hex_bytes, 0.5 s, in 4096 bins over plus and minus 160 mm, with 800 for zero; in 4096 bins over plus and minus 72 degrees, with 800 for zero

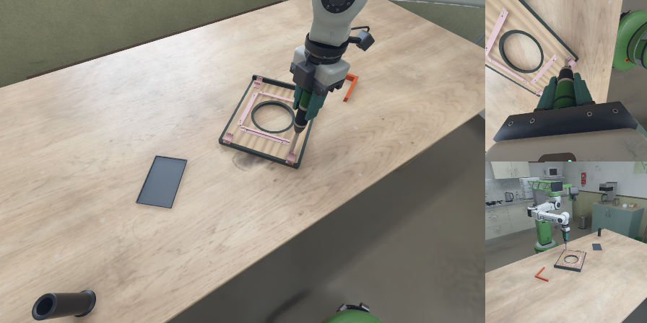R 140 353 349, 0 100 -6, 55 -5 -84, 31. Base. Head -31 59. Camera 544, 0 86 51, 100 0 0

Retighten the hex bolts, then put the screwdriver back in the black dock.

8087F8867800800800FFA800800800800800
